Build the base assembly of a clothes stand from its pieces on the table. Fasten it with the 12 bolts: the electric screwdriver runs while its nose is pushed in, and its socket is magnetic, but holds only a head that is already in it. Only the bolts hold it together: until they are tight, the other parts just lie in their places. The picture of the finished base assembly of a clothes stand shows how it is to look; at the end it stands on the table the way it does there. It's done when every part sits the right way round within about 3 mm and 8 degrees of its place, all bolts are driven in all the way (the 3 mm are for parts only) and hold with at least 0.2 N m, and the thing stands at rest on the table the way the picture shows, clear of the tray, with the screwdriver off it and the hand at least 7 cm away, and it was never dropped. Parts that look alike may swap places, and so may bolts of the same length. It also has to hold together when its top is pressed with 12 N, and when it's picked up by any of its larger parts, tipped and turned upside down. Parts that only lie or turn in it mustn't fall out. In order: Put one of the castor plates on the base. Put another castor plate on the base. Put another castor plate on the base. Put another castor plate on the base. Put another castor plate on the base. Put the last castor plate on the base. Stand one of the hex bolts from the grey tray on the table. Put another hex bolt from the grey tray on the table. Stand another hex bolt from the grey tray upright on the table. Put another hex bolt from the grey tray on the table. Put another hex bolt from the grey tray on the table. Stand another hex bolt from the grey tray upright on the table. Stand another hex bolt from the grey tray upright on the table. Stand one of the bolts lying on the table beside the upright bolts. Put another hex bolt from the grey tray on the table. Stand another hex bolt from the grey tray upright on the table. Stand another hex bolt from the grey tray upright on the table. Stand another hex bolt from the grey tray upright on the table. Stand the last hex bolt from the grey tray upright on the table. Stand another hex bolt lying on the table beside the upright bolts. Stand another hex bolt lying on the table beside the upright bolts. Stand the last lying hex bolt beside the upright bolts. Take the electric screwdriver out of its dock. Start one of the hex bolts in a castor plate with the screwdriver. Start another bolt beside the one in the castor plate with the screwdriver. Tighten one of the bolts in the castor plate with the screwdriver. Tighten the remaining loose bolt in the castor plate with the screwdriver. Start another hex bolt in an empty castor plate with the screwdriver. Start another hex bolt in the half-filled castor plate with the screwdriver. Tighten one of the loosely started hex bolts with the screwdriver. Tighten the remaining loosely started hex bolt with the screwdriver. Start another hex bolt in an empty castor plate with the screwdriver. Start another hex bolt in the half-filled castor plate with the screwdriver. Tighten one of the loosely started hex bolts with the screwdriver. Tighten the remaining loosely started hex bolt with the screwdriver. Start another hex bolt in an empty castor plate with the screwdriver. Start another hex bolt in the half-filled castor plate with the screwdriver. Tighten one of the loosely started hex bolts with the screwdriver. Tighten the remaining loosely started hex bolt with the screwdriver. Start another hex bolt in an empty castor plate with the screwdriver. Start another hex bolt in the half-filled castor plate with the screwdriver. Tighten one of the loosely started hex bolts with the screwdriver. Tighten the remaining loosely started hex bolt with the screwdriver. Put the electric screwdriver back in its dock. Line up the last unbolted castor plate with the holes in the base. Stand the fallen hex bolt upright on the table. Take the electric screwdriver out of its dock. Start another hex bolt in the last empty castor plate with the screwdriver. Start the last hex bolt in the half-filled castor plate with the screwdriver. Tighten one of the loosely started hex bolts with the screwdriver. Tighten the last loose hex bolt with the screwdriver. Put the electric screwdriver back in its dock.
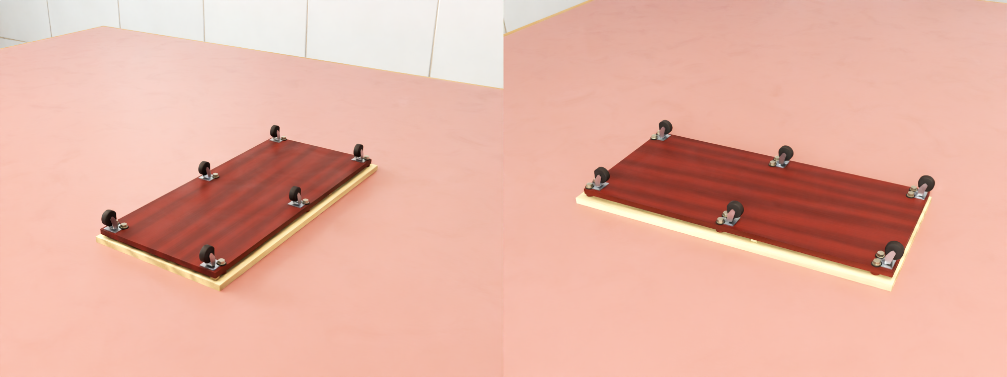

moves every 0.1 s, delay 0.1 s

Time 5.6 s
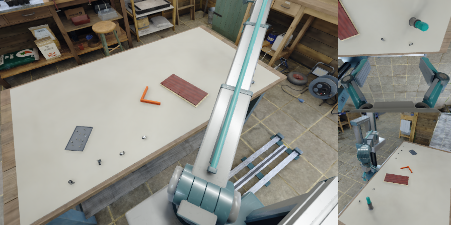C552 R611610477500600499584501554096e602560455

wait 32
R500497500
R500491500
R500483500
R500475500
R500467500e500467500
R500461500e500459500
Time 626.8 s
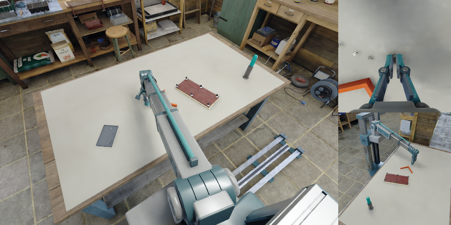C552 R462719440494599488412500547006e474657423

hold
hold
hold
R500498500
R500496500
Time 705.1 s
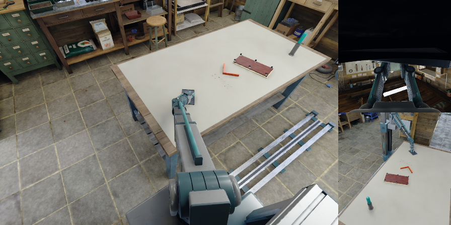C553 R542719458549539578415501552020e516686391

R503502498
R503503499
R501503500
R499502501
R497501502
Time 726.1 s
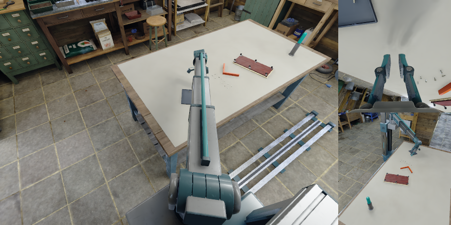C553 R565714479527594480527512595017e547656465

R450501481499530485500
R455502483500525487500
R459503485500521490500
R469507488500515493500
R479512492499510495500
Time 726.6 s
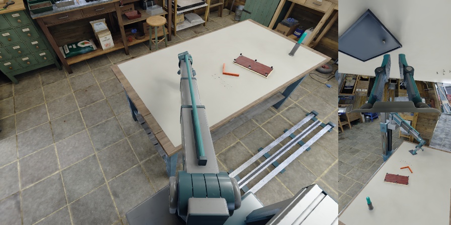C553 R545714471535588468563503577017e525660465

R489512496499506498500
hold
R498503500500501500500
hold
R500500500
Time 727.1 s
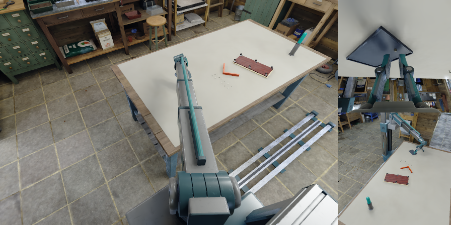C553 R540718469536586464571501571017e520664465

hold
hold
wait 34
R500500500500500500493
R500502500
R501504500
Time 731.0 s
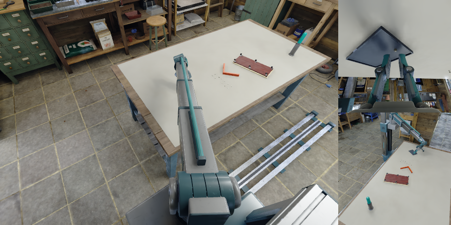C553 R540718469536586464570500571017e520664465

R502505501
R502506501500501500500
R502505501
R502505500
R501504500
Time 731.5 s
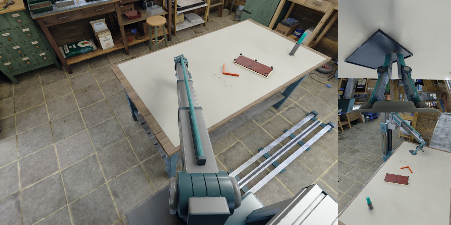C553 R540720470536586464571500571010e521665465

R500504500
hold
hold
R500502500
hold
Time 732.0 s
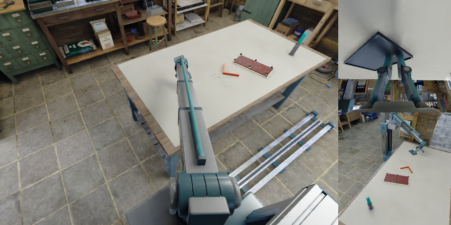C553 R541721470536586464571500570010e521666466

R500502500
R500502500
R500503500
R500500500
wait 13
R500500500500500500490
hold
hold
hold
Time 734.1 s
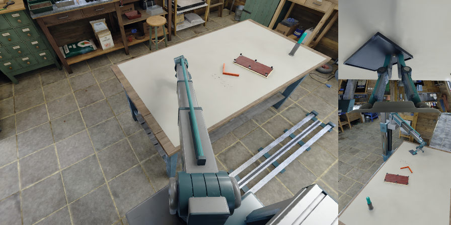C553 R541721470536586464571500570009e521667466

hold
hold
R500499500
R500495500
R501493500500496500500
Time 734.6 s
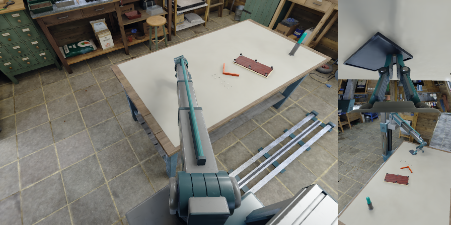C553 R541721470536586464571500570006e521667466

R501492500500488500500
R501494499500479500500
R500496499500470500500
R500498498500466500500
R499499498500466500500
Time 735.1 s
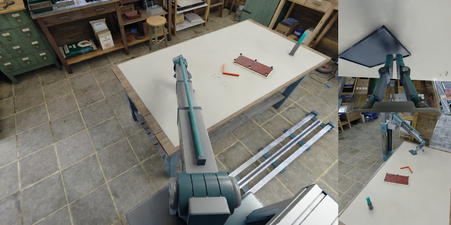C553 R541719469541586470557501582006e519664462

R500501499500472499500
R500505499
R500508500
R500508500500497500500
R500506500
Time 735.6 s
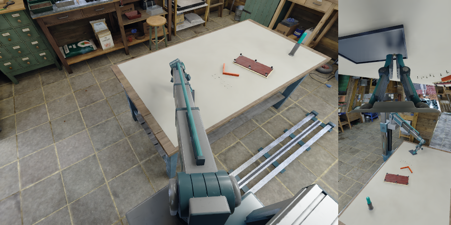C553 R541720469549586486527501596006e515665453

hold
hold
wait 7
R500500500500500500514
R500500500500500500507
hold
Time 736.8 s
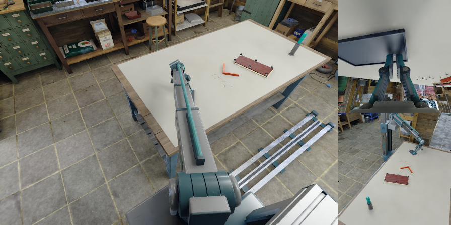C553 R541721469549586486526501597006e515666452

hold
hold
hold
R500498500500500499500
R500493500499500496500
R499489500498500491500
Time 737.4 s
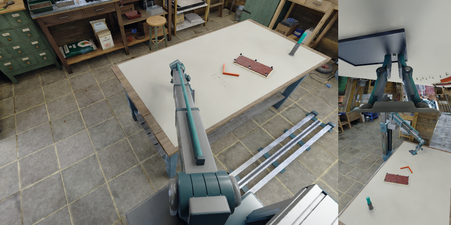C553 R541721469549586486526501597013e515666452

R497488500496500484500
R496490501494499477500
R495492501492499471500
R494493502491499468504
R493494502492500468500
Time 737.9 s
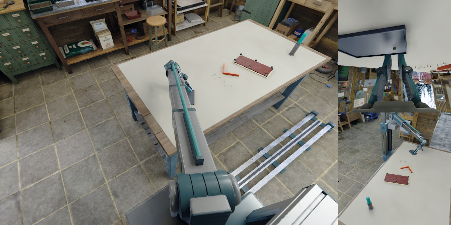C553 R540717469566573482525501597013e505670455

R494496502493500470500
R495499501494499474500
R497504500495499480500
R498509500496500486500
R500510500
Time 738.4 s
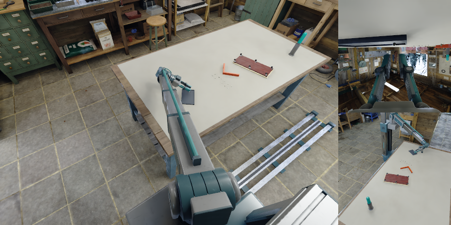C553 R538716470589540477525500597017e492685459

R500508500
hold
hold
hold
hold
hold
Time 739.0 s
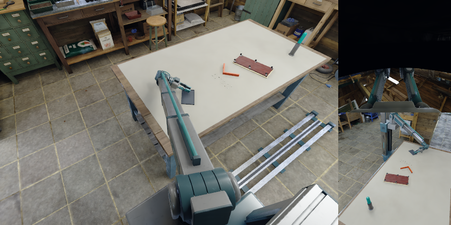C553 R538718470591534476525500597017e490691460

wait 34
R500500500500499500493
R500501500500500500500
R500503501
R500505501
R500506501500501500500
R500505501
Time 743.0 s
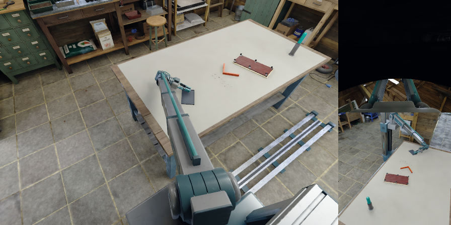C553 R538719470591534476525500597010e490691460

R500504500
hold
R500502500
hold
R500502500
